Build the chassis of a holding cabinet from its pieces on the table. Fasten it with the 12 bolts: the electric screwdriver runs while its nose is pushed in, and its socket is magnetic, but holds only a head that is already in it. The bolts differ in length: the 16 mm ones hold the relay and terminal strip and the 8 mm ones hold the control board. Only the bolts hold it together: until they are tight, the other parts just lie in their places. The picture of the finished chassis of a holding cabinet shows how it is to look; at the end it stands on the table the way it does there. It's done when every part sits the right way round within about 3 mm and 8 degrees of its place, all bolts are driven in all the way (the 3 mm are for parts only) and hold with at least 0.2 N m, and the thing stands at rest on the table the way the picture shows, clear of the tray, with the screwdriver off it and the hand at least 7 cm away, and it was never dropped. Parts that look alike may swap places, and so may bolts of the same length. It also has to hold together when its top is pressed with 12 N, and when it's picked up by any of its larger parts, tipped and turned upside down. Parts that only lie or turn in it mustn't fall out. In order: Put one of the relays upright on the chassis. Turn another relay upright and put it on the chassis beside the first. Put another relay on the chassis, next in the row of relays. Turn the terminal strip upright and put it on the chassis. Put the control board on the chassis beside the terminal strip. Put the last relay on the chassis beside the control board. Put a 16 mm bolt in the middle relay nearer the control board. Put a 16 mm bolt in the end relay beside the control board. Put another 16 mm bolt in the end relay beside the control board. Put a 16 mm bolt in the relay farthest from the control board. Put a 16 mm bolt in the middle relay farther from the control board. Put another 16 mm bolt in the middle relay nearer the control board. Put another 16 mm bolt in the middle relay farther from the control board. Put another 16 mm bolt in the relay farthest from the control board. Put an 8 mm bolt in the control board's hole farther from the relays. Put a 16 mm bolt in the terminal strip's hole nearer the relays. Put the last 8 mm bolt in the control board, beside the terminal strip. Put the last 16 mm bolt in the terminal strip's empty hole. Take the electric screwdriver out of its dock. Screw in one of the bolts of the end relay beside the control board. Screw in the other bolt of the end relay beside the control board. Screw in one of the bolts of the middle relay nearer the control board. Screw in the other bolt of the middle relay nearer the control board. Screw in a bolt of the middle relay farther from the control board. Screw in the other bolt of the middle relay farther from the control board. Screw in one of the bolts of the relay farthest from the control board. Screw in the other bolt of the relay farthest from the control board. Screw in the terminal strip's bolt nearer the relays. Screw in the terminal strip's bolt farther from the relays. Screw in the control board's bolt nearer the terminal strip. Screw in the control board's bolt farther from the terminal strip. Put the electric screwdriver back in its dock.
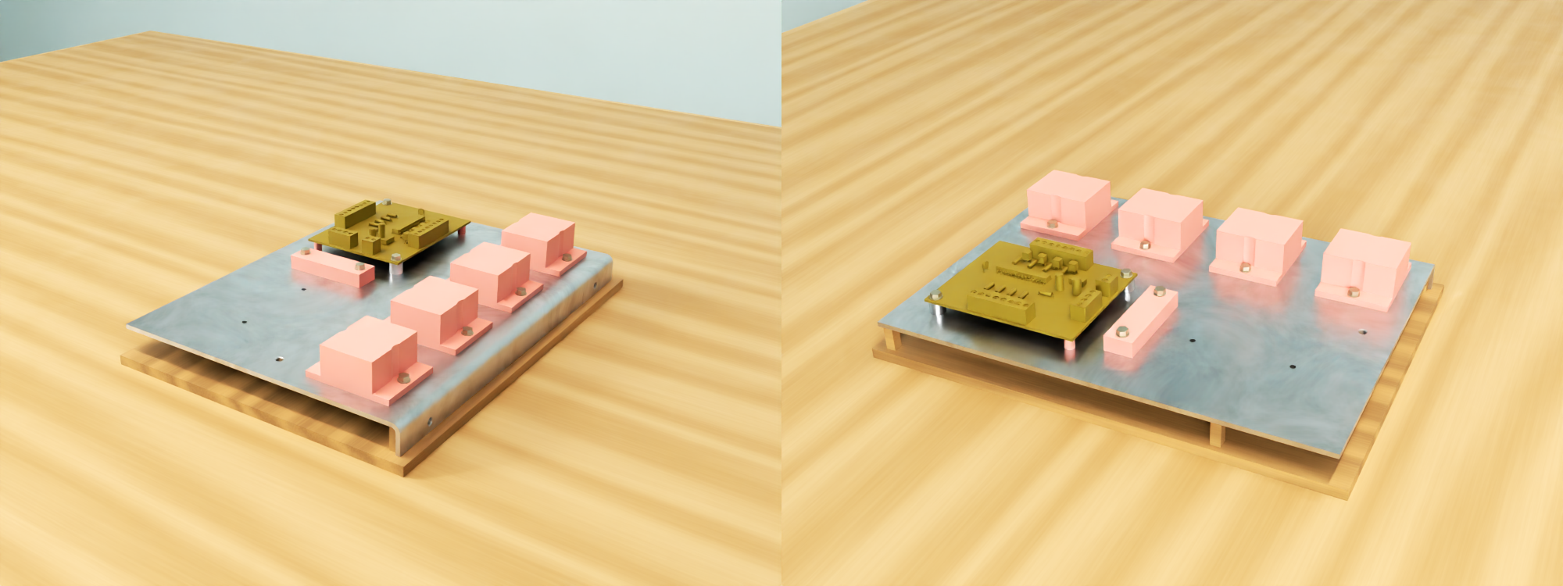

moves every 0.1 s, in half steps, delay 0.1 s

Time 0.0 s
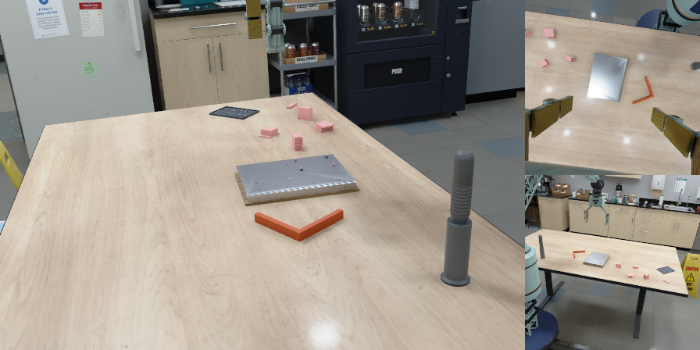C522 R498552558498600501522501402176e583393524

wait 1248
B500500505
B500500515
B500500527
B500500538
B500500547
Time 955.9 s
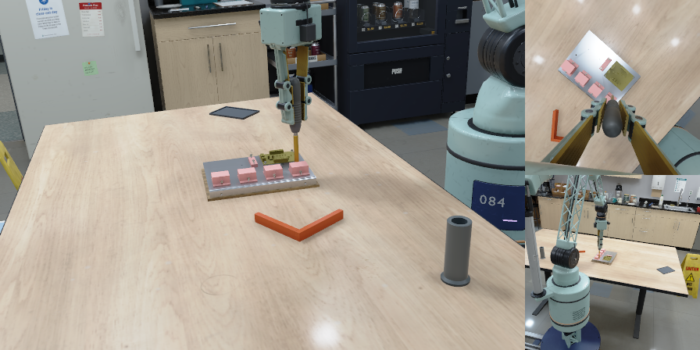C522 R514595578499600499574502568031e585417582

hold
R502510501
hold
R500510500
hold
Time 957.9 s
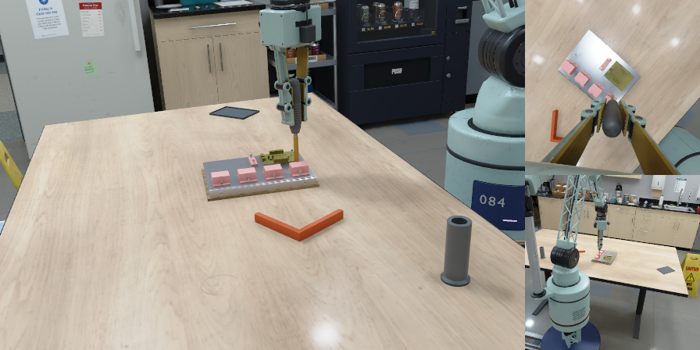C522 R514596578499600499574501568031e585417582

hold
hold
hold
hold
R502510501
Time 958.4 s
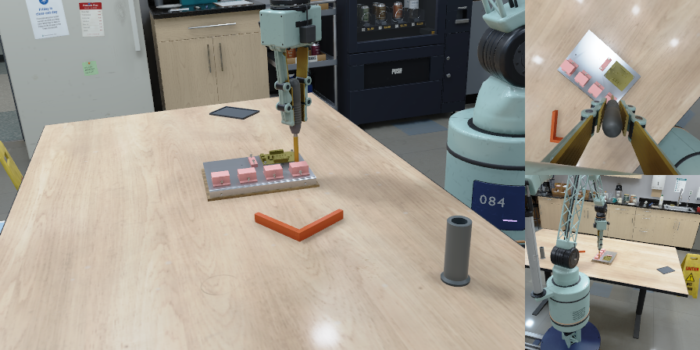C522 R513596578499600499574501568031e585417581

hold
hold
hold
hold
hold
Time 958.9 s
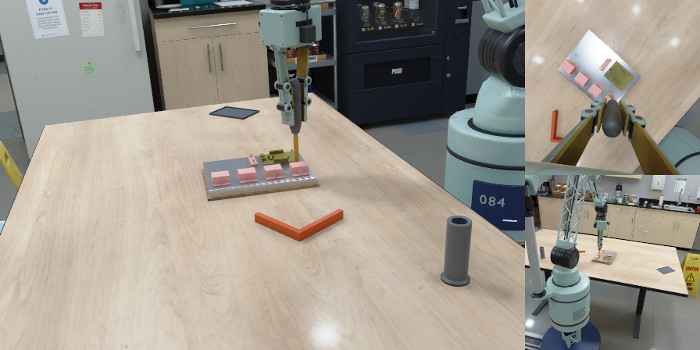C522 R514596578499600499574501568031e585417582

hold
hold
hold
R500508500501498498500
R500504500501496498500
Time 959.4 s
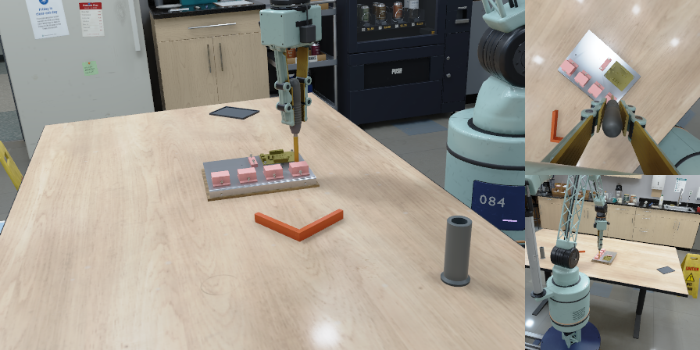C522 R514596578499600499574501568031e585417582

R500500500500494500500
R502496501
R500492500
R500486500
R500476500501500498500
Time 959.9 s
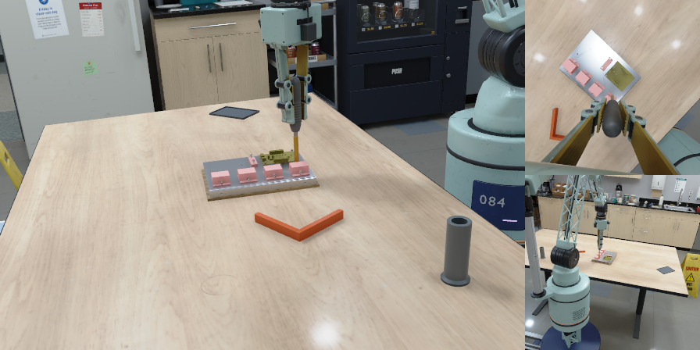C522 R514595578499600499572501570031e586417582

R500464500
R500466500
R500468500
R499478497
R501488491
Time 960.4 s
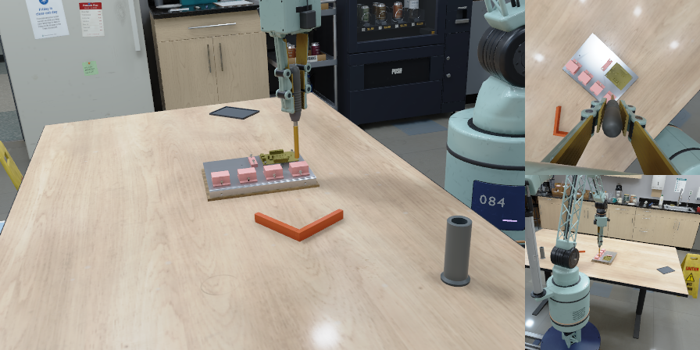C522 R514588578499600499572501570031e592415582

R504496479500502500500
R508500465
R512500455498504499500
R511506453
R507512462
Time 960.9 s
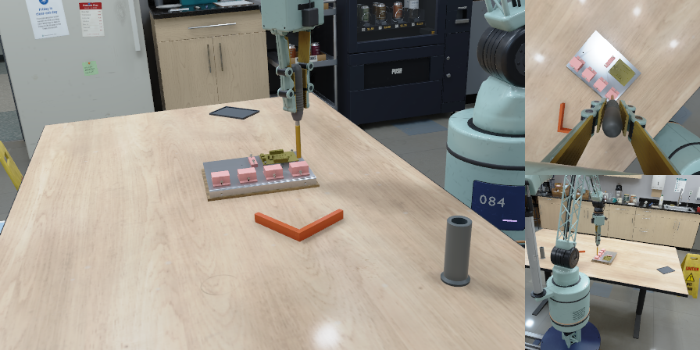C522 R515587570500600500573500568031e593415578

R503516481
R500512496
R500504500
R500500500
hold
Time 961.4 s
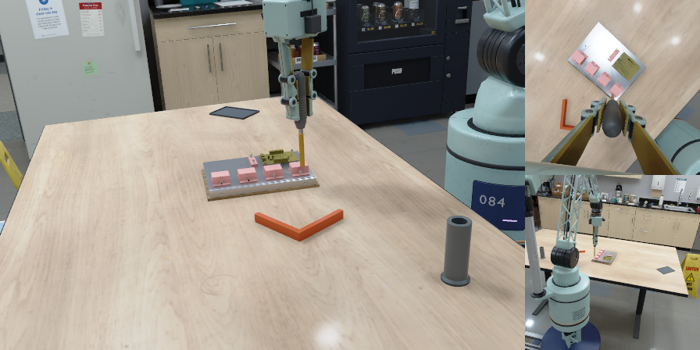C522 R516590567500600499573501568031e591415577

hold
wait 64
R497500501
R493502503
R493506503
R494508501
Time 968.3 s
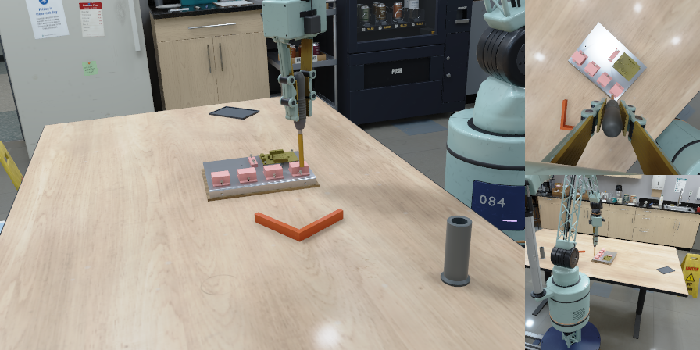C522 R515590567500600499573501568031e590415577

R497508501
R499508502502502501500
hold
hold
R500498500
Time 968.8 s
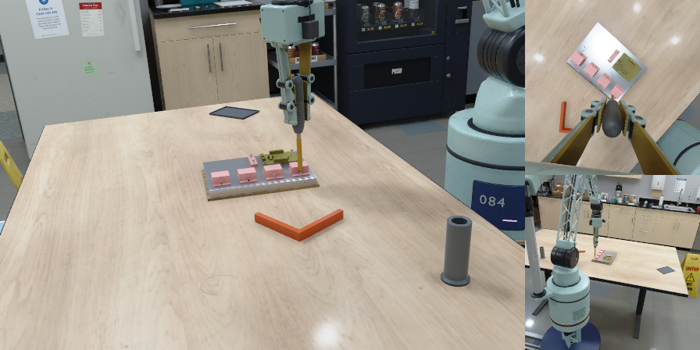C522 R515592567500600499574501568031e588416577

hold
hold
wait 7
R501500498
R501502498
R500504500
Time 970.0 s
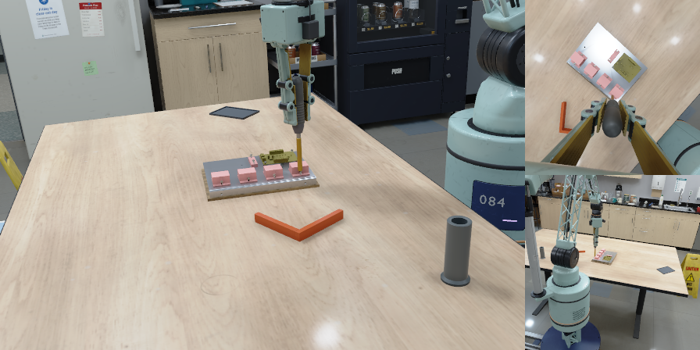C522 R515593567500600499574501568031e588416577

R502502501
hold
R502498501
R502500501
R503500502497500501500
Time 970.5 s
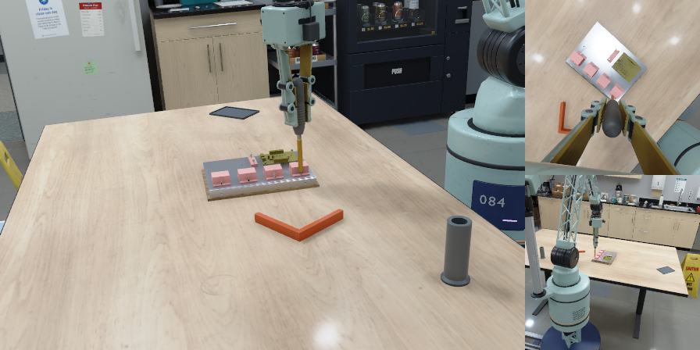C522 R515593567500600500574500568031e588417577

R502498501
hold
hold
hold
hold
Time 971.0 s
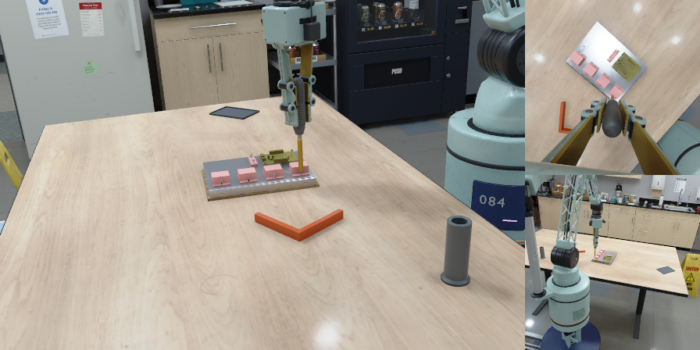C522 R515593568500600499574501568031e588416577

hold
hold
hold
hold
R500500500
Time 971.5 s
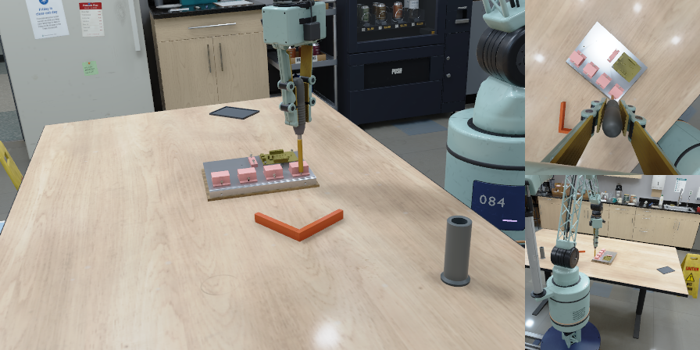C522 R515593568500600499574501568031e588416577

R500506500
R500510500
R500512500
hold
R500508500
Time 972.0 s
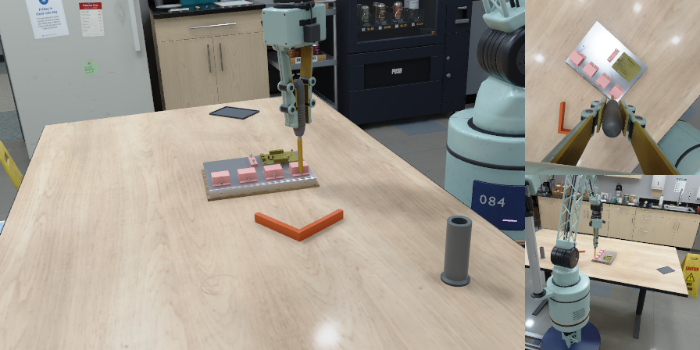C522 R515594568499600499574501568031e587417577

hold
hold
hold
hold
hold
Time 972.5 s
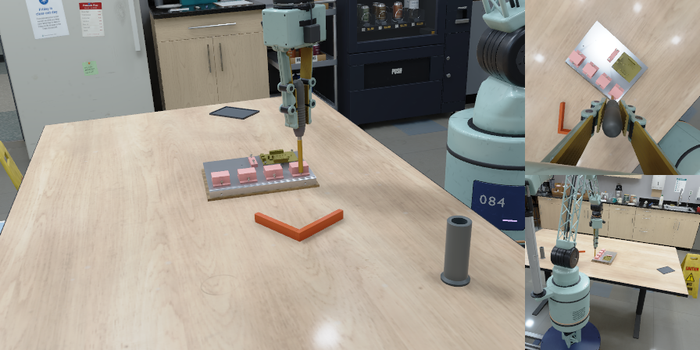C522 R515594568499600499574501568031e587417577

hold
hold
hold
hold
hold
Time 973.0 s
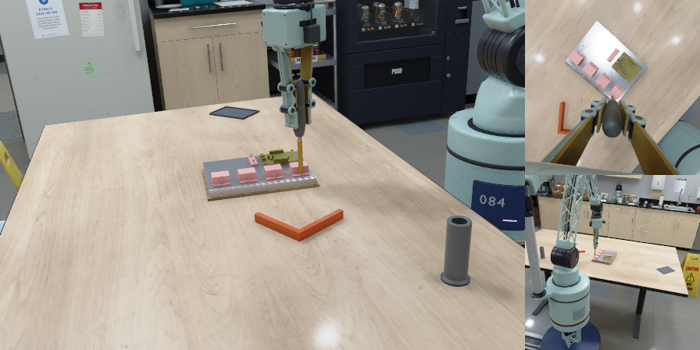C522 R515595568500600499574501568031e587417577

hold
hold
hold
R501506498
R501508498
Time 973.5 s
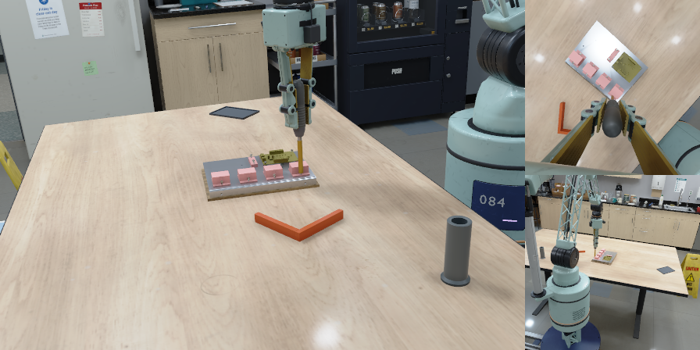C522 R515595568499600499574501568031e587417577

R500510500
R500510500
R500510500
hold
hold
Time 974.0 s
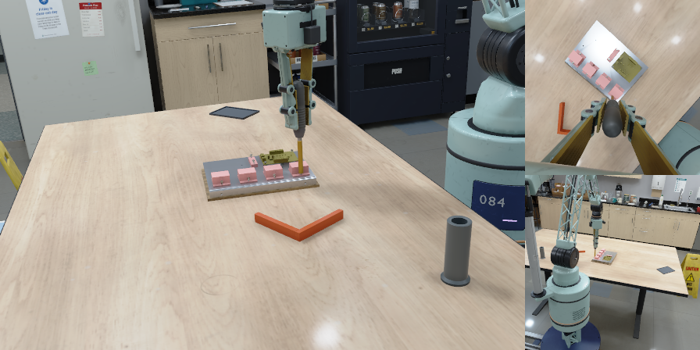C522 R515595568499600499574501568031e586417577

R500510500
hold
R500510500
R501512498
hold
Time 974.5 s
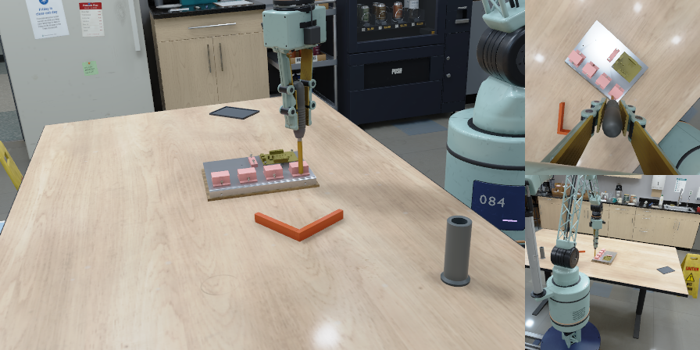C522 R515595568499600499574501568031e586417577

hold
R500510500
hold
R500510500
hold
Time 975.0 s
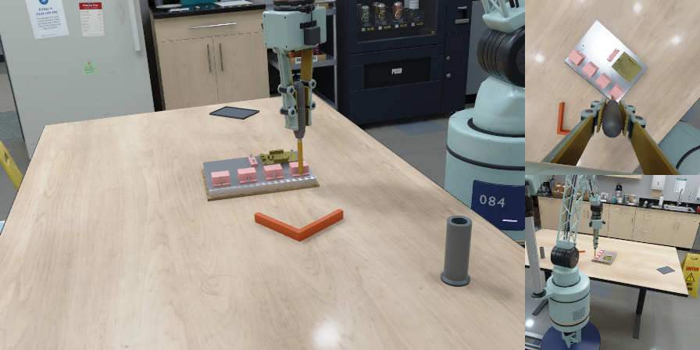C522 R515596568499600499574501568031e586417577

hold
R500510500
hold
R500510500
R501512498
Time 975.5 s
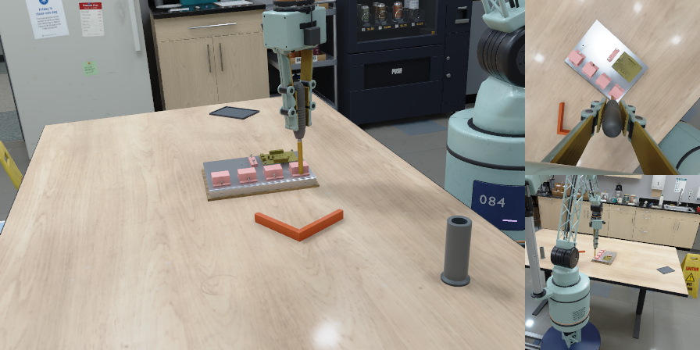C522 R515596568500600499574501568031e586417577

hold
hold
R500510500
hold
hold
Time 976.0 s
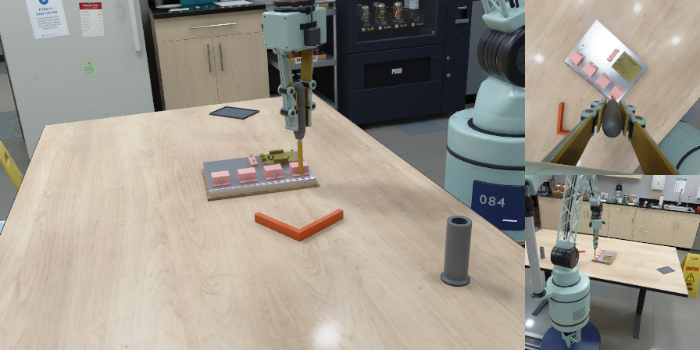C522 R515596568499600499574501568031e586417577

R500510500
R500512500
hold
hold
hold
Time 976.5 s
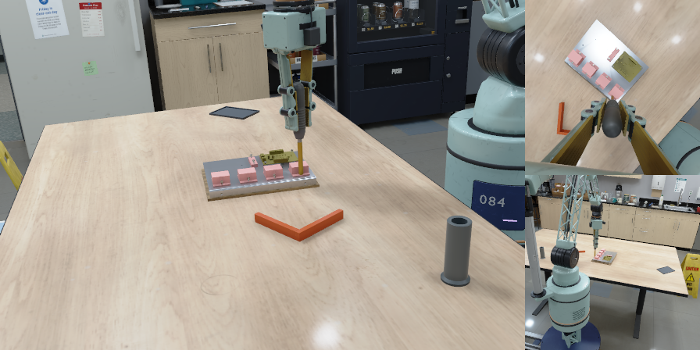C522 R515596568500600499574501568031e585417577

R500510500
hold
hold
hold
hold
hold
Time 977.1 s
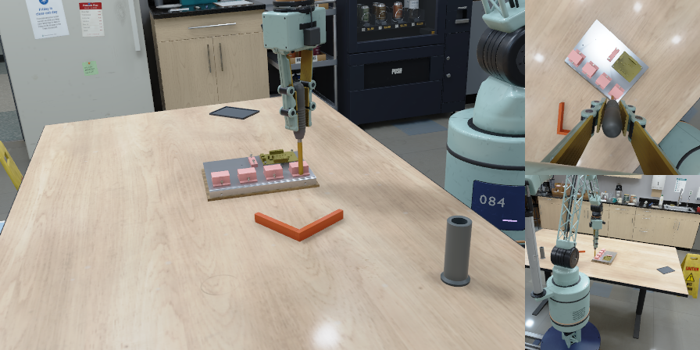C522 R515596568500600499574501568031e585417577

hold
hold
hold
hold
hold
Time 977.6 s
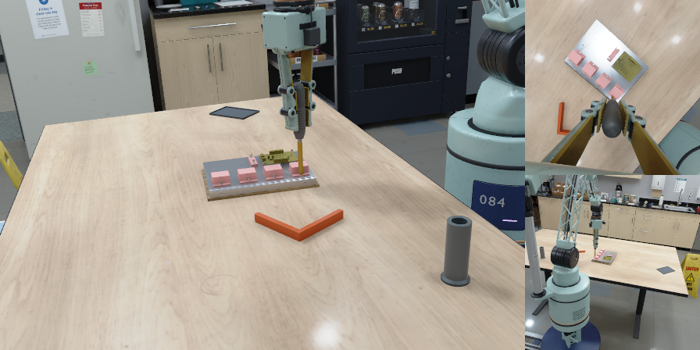C522 R515596568500600499574501568031e585417577

hold
hold
hold
hold
hold
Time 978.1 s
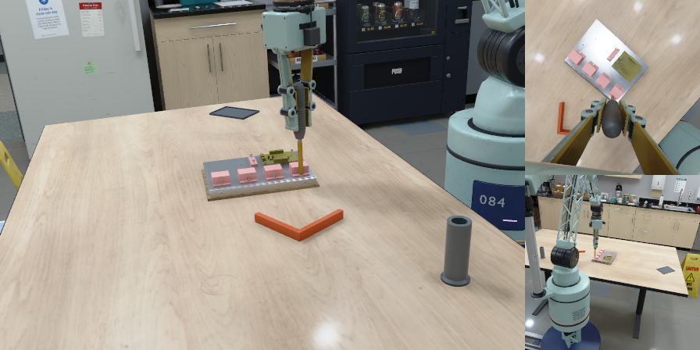C522 R515596568500600498574501567031e585417577

hold
hold
hold
hold
hold
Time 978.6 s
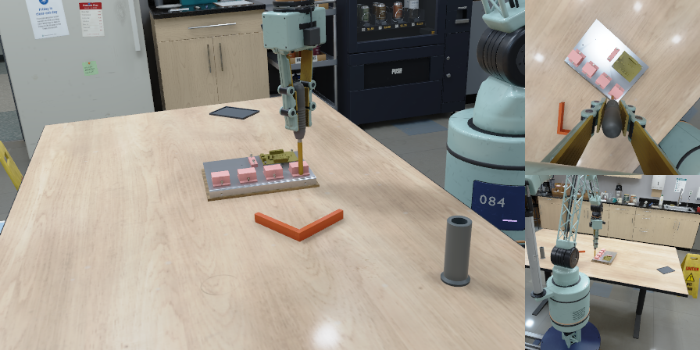C522 R515596568500600498574501567031e585417577

hold
hold
hold
hold
hold
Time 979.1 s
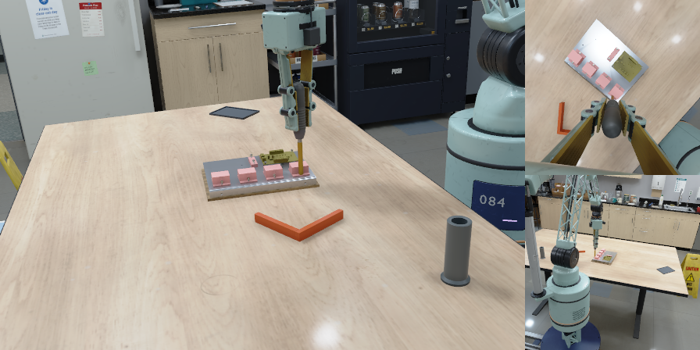C522 R515596568500600498574501567031e585417577

hold
hold
hold
hold
hold
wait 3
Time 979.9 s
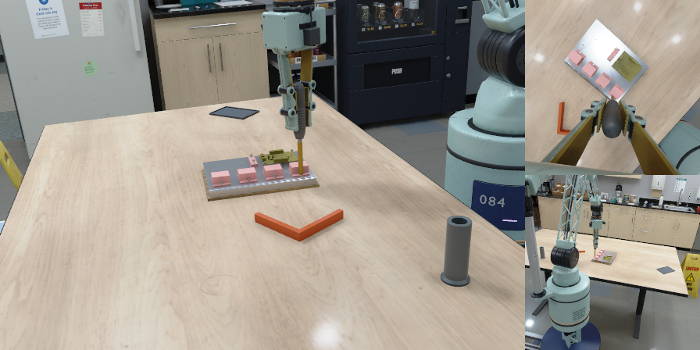C522 R515596568500600498574501567031e585417577

hold
hold
hold
hold
hold
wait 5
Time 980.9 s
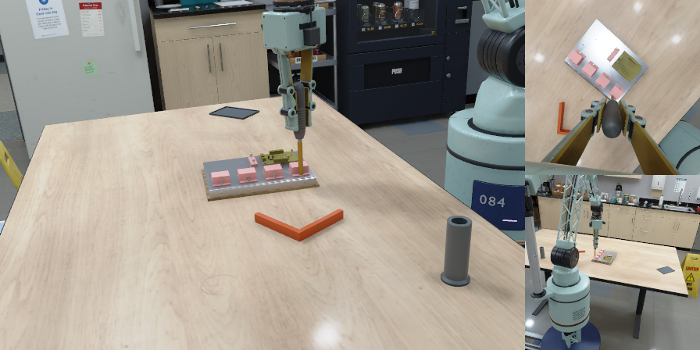C522 R515596568500600498574501567031e585417577

hold
hold
hold
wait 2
R500510500500498500500
R500506500500496500500
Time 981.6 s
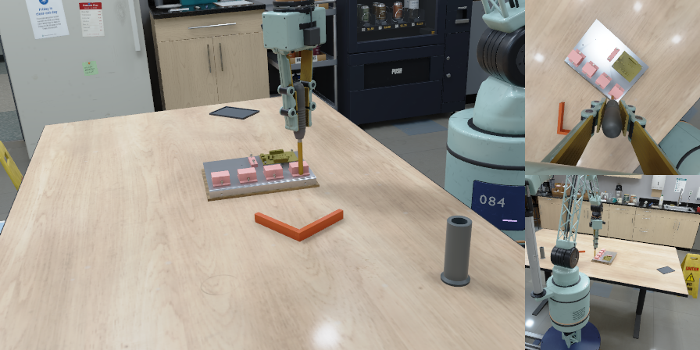C522 R515596568500600498574501568031e585417577

R500500500500494500500
R500496500
R500496500
R500490500
R502480501
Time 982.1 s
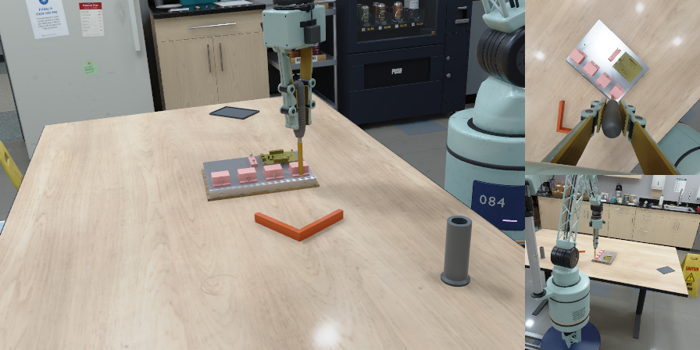C522 R515595568500600498572501570031e586417577

R502468501
R500464500
R500468500
R498474499
R489484498
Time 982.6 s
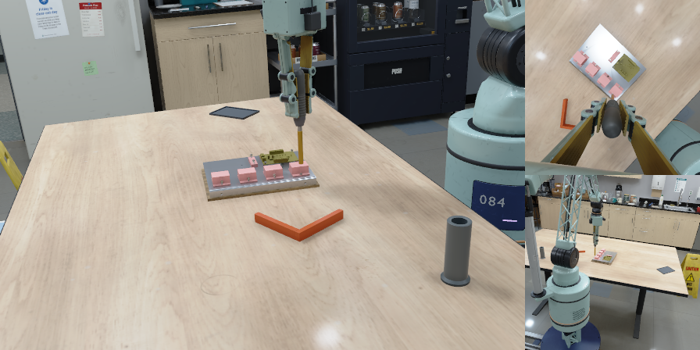C522 R516588568500600498572501570031e592415578

R479492496
R462500493500502500500
R446502487500504500500
R437504484
R440508486502502501500
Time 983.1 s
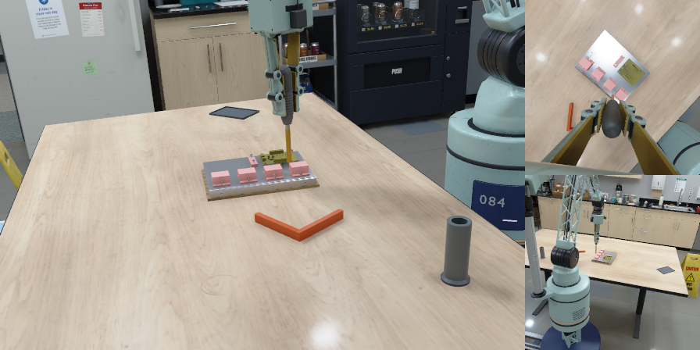C522 R505587565501600499573500568031e585418577

R463514491
R486516496
R500510500
R502502501498500503500
hold
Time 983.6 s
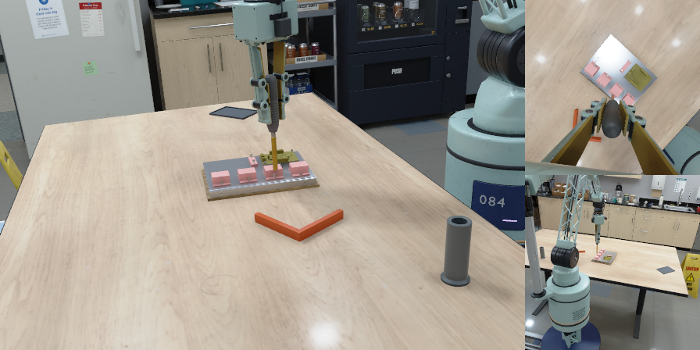C522 R500590564500600499573501568031e580420575

hold
hold
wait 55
R497500501
R494504501
R494506501
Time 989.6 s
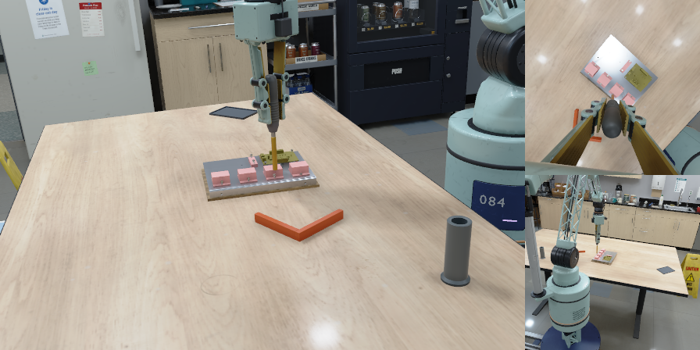C522 R500590564499600499573501568031e580420576

R497508501
R500506500
R500508500
hold
hold
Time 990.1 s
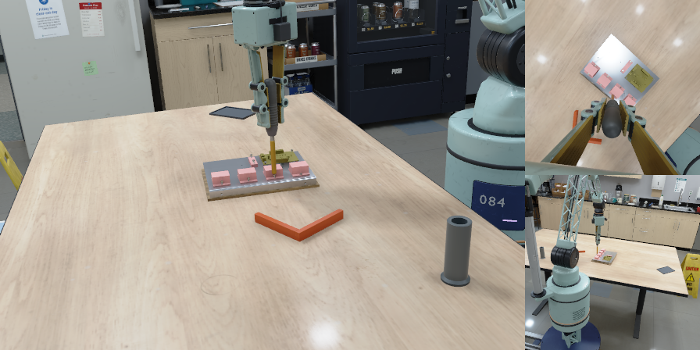C522 R499592564499600499573501568031e578420575

hold
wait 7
R500500500
hold
R502502501
R502502501
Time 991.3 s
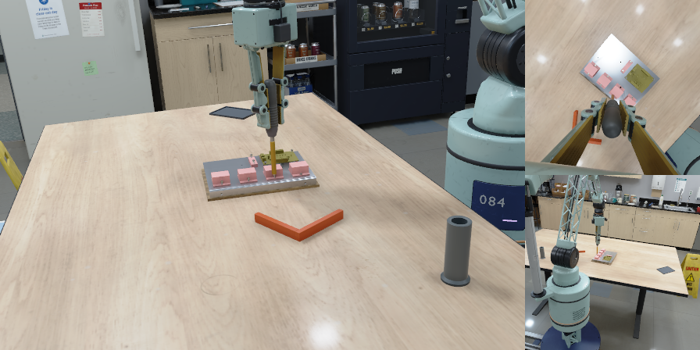C522 R499593564499600499573501568031e578421575

hold
R500500500
R502500501
hold
R502498501
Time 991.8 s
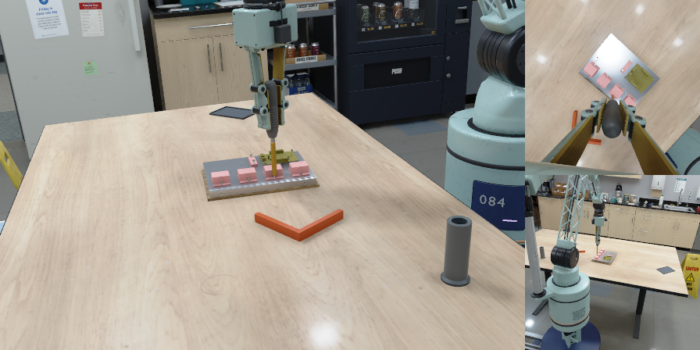C522 R500593565500600499573501568031e577421575

hold
hold
hold
hold
hold
hold
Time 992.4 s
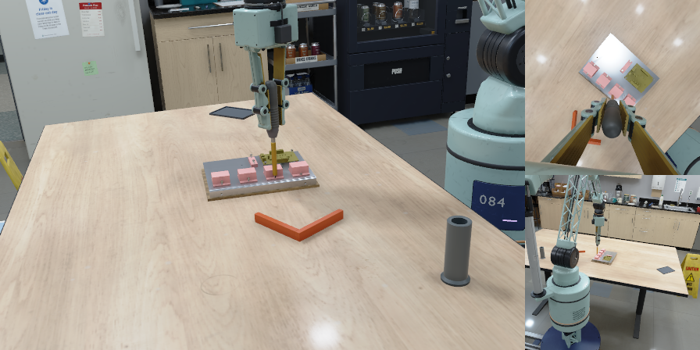C522 R500593565499600499573501568031e578421576

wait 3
R500500500
R500504500
R500508500
R502510501
R502512501
hold
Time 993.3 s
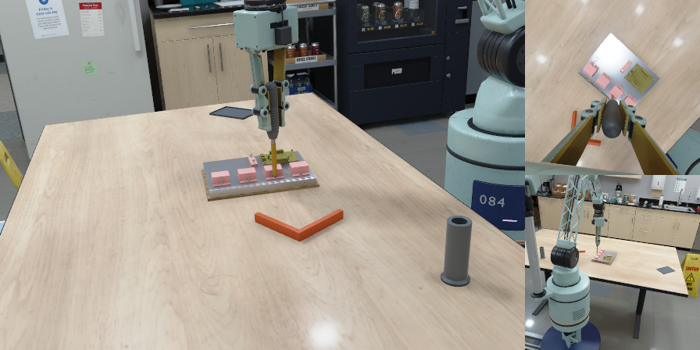C522 R500594565499600498573502568031e577421576

R500506500501500498500
hold
R500508500
hold
hold
